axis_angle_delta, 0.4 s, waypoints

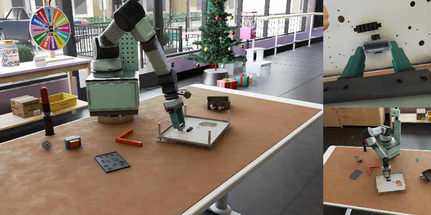R 242 315 49, 13 22 -97, 87 -49 0, 52. Camera 1654 178 572, -95 4 -30, 5 100 -2

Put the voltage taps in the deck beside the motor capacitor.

position: -0.5 -0.5 2.0; rotation: 0.39 -0.12 -0.91 0.6
